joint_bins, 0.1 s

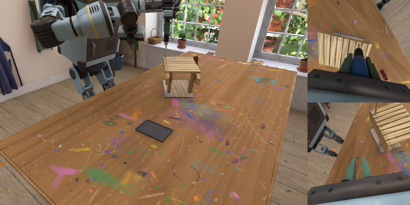R joints 97 43 -70 96 -61 88 115, 446 -130 317, -31 54 -78, 87 50 0, 15. L joints 110 45 -76 114 99 -104 -73, 420 196 339, 0 -1 -100, -59 80 -1, 36. Torso joints 471. Base. Camera 1076 -859 563, -50 71 -50, 81 58 2

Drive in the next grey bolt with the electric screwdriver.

128 128 128 128 128 128 128 35 128 128 128 128 128 128 128 0 128 128 128 128
